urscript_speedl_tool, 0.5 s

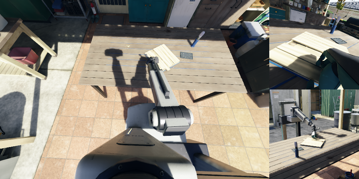R 213 868 695, -13 93 35, 86 -8 50, 22, tips 17 18 106, 17 76 104, 7 33 78, -8 29 69, -17 30 61. Base. Camera 884, 0 93 36, 100 0 0

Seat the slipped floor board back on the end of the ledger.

speedl(in_tool([0.005, 0.000, -0.011, 0.00, 0.00, 0.00]), a=5)
rq_move(179)
set_thumb([0.000, 0.000, 0.000])
set_index([-0.003, 0.008, 0.002])
set_middle([0.000, 0.004, 0.009])
set_ring([0.000, 0.003, 0.010])
set_little([0.000, 0.002, 0.010])
set_base([0.000, 0.000, 0.000])
